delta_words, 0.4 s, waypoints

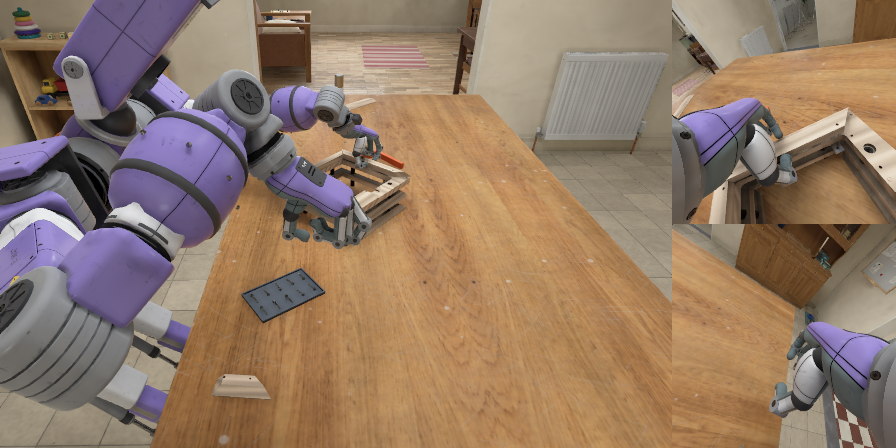R -13 365 491, 0 100 0, 99 0 -15, 26, tips 16 18 106, 16 75 107, 6 44 74, -10 40 66. L 97 544 1102, 17 97 -16, -65 -1 -76, 17, tips 17 -25 107, 17 -68 107, 6 -45 63, -10 -43 55. Base. Camera 638, 0 56 83, 100 -1 0

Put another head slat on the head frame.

R left 1 tipaway 0 open 1t499500500i500500500m500500500r500500500 L down 4 near 2 tipleft 1 close 17t500493498i501507497m500500500r500500500 B500500500
